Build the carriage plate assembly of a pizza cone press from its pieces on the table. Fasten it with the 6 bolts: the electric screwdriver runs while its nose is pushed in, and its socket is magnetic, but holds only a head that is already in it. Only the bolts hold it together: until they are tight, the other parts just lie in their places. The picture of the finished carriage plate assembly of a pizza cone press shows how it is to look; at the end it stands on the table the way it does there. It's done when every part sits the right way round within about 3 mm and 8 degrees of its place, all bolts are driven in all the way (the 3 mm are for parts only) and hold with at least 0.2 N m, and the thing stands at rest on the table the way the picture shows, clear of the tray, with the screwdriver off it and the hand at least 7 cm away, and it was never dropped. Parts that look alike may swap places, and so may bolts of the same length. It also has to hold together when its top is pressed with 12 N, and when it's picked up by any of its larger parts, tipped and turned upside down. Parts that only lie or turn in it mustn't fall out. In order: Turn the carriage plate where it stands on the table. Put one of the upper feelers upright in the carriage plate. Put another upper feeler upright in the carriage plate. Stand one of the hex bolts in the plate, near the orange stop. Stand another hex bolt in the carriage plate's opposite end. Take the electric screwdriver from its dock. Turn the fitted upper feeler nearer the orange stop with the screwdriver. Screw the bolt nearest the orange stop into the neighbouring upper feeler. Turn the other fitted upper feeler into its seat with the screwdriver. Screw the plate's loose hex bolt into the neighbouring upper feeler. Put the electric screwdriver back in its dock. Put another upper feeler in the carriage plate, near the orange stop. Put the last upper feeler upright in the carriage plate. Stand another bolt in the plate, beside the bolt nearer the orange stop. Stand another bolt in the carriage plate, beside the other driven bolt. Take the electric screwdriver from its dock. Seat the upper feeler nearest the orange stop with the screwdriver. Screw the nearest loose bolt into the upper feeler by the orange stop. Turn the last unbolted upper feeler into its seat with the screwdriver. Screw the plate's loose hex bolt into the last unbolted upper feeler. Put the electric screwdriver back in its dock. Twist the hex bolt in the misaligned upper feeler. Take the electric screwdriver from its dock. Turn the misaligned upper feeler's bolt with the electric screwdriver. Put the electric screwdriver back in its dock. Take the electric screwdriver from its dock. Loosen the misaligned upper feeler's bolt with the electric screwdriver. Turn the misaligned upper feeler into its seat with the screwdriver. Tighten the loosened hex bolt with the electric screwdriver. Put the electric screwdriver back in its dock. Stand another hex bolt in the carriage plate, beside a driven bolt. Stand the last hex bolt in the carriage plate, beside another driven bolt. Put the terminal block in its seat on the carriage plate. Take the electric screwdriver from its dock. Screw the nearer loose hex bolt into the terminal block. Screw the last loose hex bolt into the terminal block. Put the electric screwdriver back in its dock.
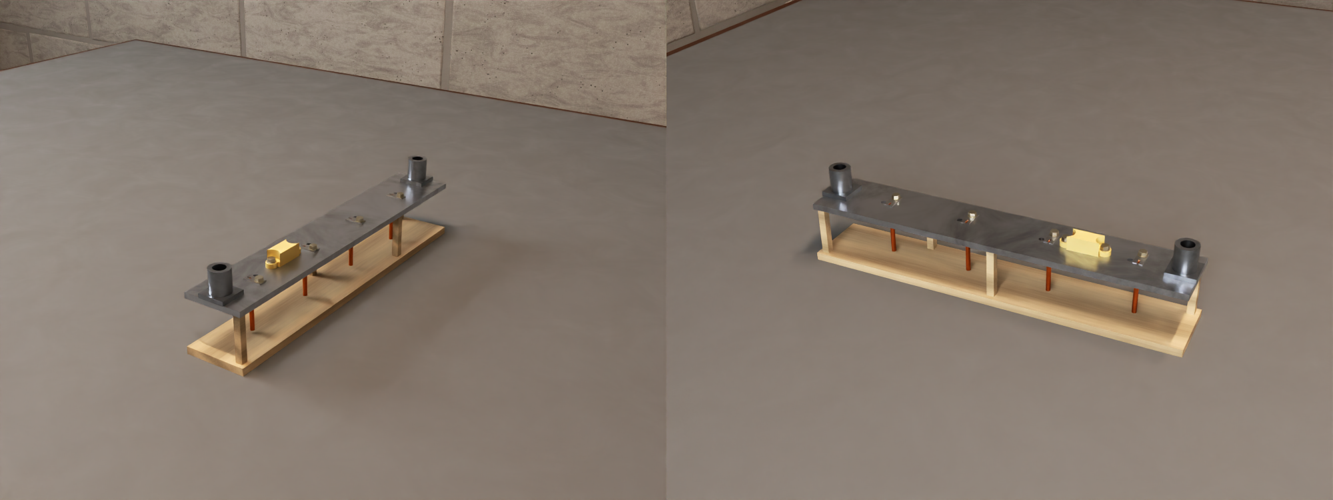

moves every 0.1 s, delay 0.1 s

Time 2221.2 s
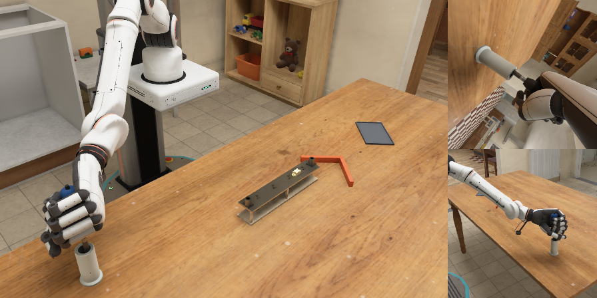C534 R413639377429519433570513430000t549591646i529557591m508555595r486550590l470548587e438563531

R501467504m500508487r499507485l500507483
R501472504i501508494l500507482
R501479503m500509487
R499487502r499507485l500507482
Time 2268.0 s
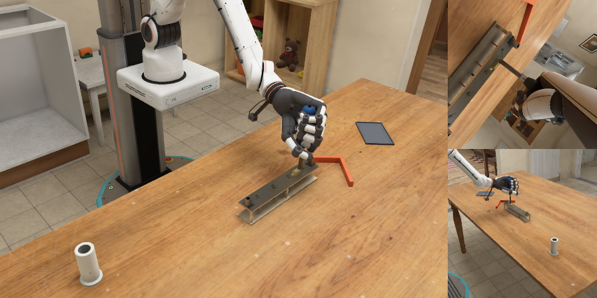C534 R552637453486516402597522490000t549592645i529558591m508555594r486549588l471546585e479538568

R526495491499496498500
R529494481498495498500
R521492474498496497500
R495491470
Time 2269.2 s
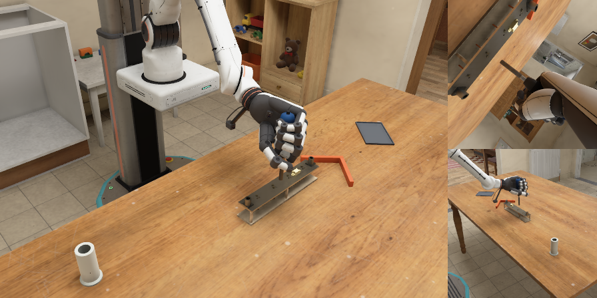C534 R534632434488516402597521491000t549592645i529558591m508555594r487549588l471546585e471538561

R495502501
R499502501
R500500501501501500500
Rr498509487l499508482
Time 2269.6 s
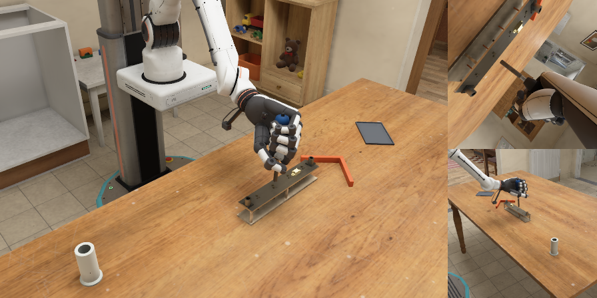C534 R532634434487516402597522490000t549592645i529558591m508555594r487549588l471546585e470538561

R499498501
hold
hold
hold
Rm499510489
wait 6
Rr498509488
Rl498508482
hold
hold
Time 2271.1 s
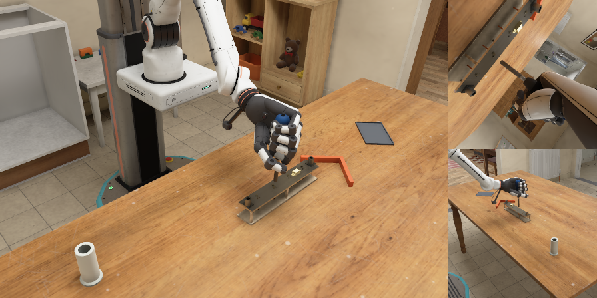C534 R532634434486516402597522490000t549592645i529558591m508555594r486549588l471546585e470538561

Ri500508494
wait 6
R499502500r498508487
R499506500501499499500
R498508501
R497508502501499500500
R498507502501499500500
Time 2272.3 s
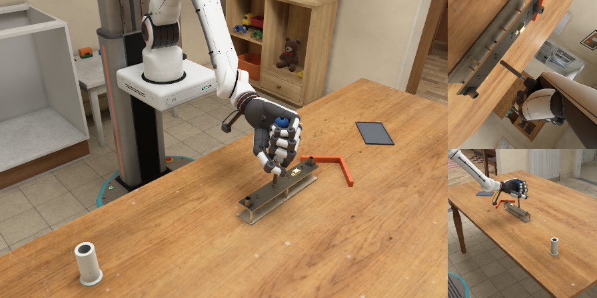C534 R532636434487517402597521491000t549592645i529558591m508555594r486549588l471546585e470539560

R499504501l499508482
hold
hold
hold
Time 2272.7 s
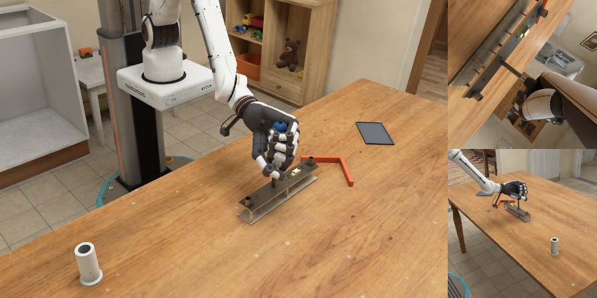C534 R531639434488517402597521491000t549592645i529558591m508555594r486549588l471546585e471540559

R500499501
Rr499508487
R500500501
R500502500
R499504499500500500500
R499504499m500510489
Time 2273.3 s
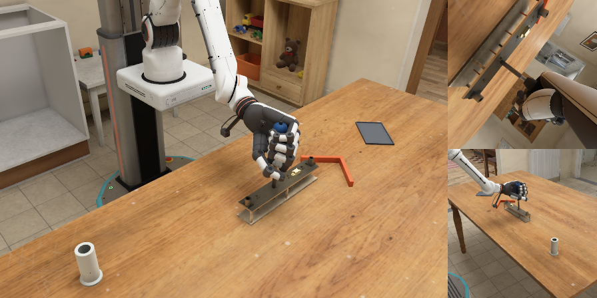C534 R532640434488517402597521491000t549592645i529558591m508555594r487549588l471546585e471540558

R498504499
R498504499
hold
hold
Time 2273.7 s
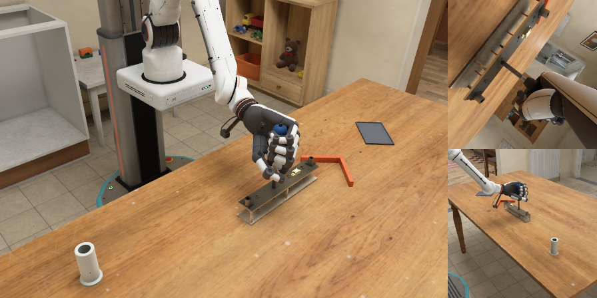C534 R531641433488518402597521492000t549592645i529558591m508555594r487549588l471546585e471541558

hold
R498502499l498508482
R498503499
R498503500
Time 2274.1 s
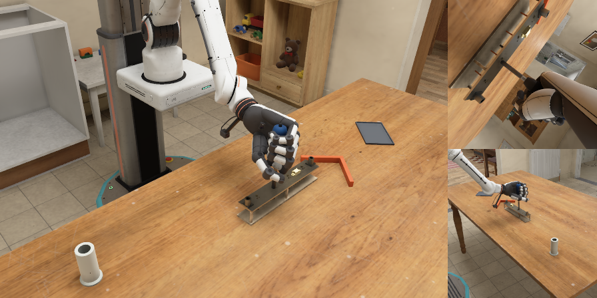C534 R531641433488519402597521492000t549592645i529558591m508555593r487549588l471546585e471541558

R498502501
hold
R499503501
hold
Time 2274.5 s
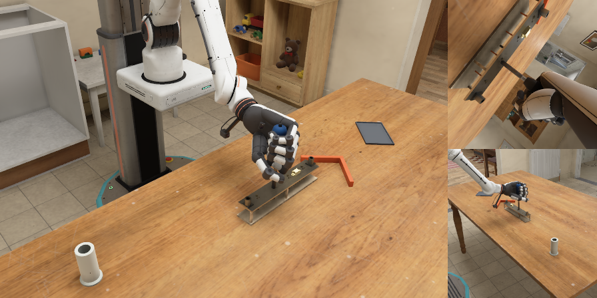C534 R531641433488519403598521492000t549592645i529558591m508555594r487549588l471546585e471541558

hold
R499503500
hold
R499502500i501508493
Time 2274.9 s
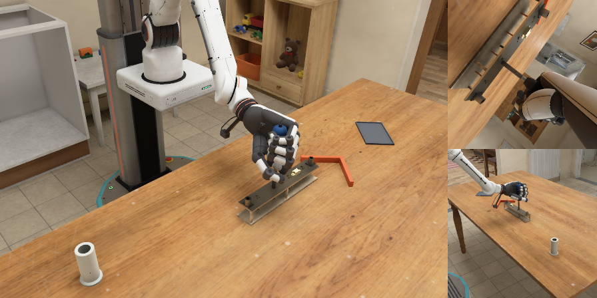C534 R531641433488519403597521492000t549592645i529558591m508555594r487549588l471546585e471541558

hold
R498503500
hold
hold
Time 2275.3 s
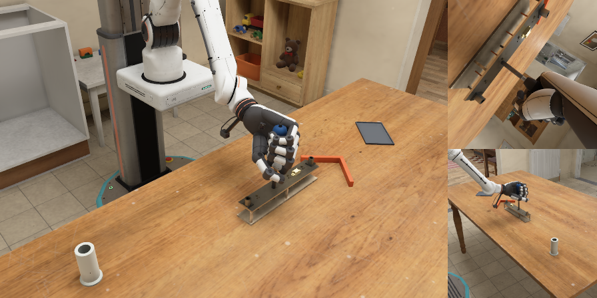C534 R531641433488519403597521492000t549592645i529558590m508555593r487549588l471546585e471541558

Ri500508494
hold
hold
Rl499508482
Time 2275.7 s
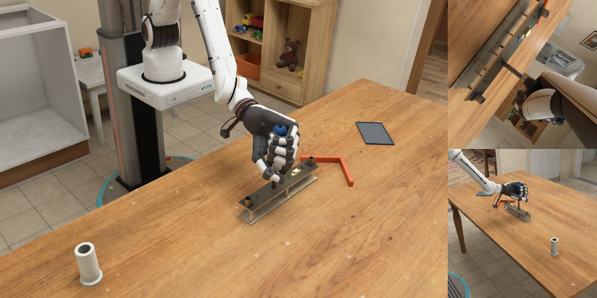C534 R531641433488519403597521492000t549592645i529558591m508555593r487549588l471546585e471541558

hold
hold
Rm499510490
R499502500
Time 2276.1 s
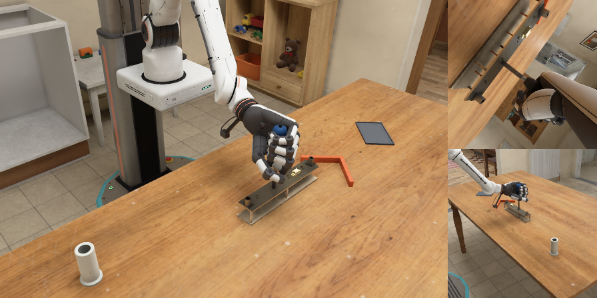C534 R531641433488519403597521492000t549592645i529558591m508555593r487549588l471546585e471541558

hold
R499500500
R498498500r498509487
R498497501l499508483
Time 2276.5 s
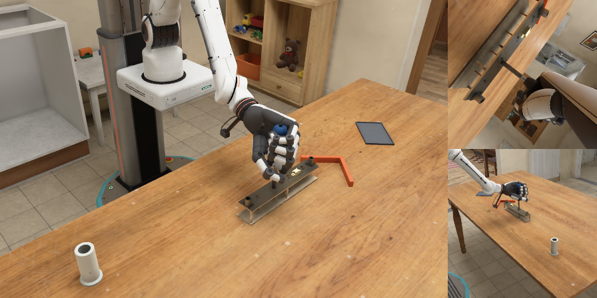C534 R532641433488519403597521492000t549592645i529558591m508555594r487549588l471546585e471541558

R498497500
R498495500
R498493501
R499490500
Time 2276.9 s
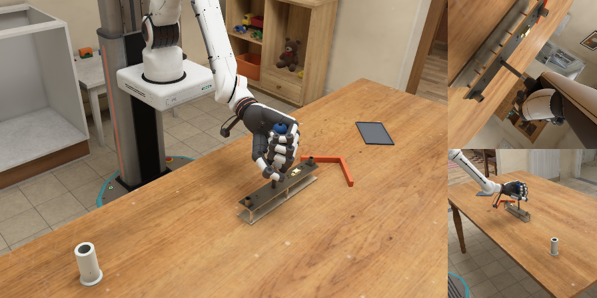C534 R531640433488518402597521491000t549592645i529558591m508555594r486549588l471546585e471540558

R499489499
R499487499l498508483
R499487500
R500491501
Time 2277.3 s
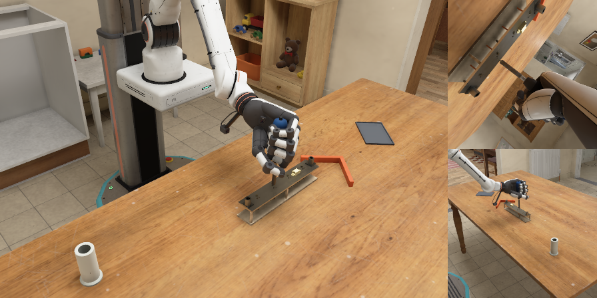C534 R531636433488516402597521491000t549592645i529558591m508555594r486549588l471546585e470539560

R500494502
hold
hold
hold
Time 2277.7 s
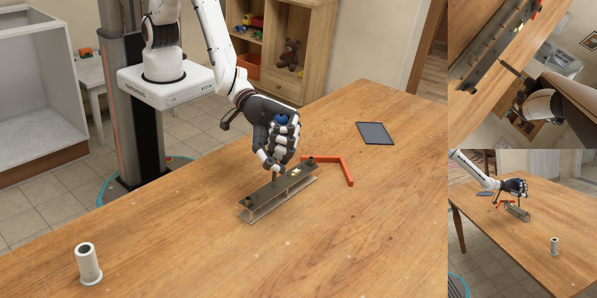C534 R531633433488516402597521491000t549592645i529558591m508555594r486549588l471546585e469538561

hold
Rm500510489
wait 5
Rl499508483
hold
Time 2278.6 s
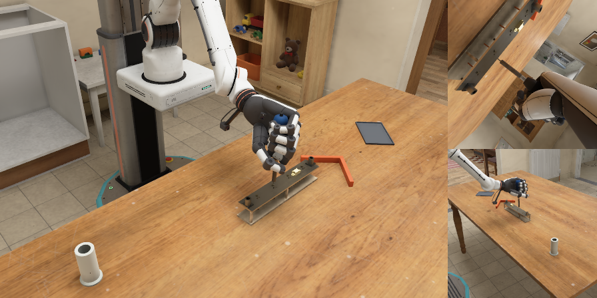C534 R531633433488516402597521491000t549592645i529558591m508555594r486549588l471546585e469538561

hold
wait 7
Rr499509488
hold
hold
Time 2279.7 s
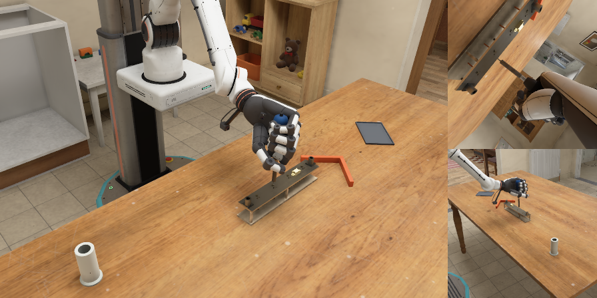C534 R531633433488516402597521491000t549592645i529558591m508555594r486549588l471546585e469538561

hold
Rl498508483
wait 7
Rr498508487
hold
R500496501
R503493503
R512494511
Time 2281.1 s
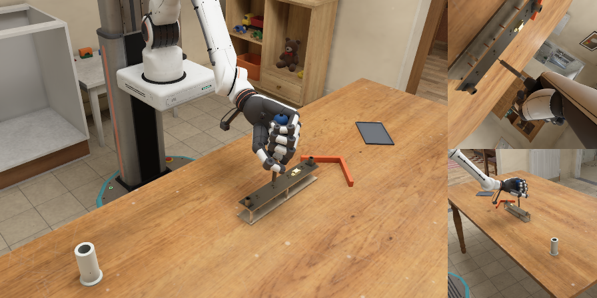C534 R531633433488516402597521491000t549592645i529558591m508555594r487549588l471546585e469537561

R520498520m499510489
R525499525502500500500
R526498527
R521497523
